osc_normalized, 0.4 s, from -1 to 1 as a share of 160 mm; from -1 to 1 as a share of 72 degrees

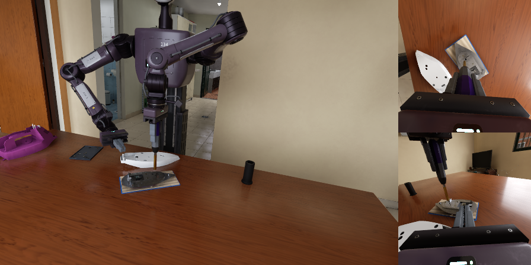R 436 -14 99, 58 79 -20, 81 -59 -1, 2. L 456 147 186, 0 0 -100, 100 -1 0, 29. Base. Camera 1191 495 493, -92 -22 -32, -26 96 8

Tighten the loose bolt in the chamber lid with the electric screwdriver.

[-0.001, 0.007, 0.000, 0.000, 0.000, 0.000, 1.00, -0.042, 0.118, -0.001, 0.000, 0.000, 0.000, 1.00, 0.000, 0.000, 0.000]
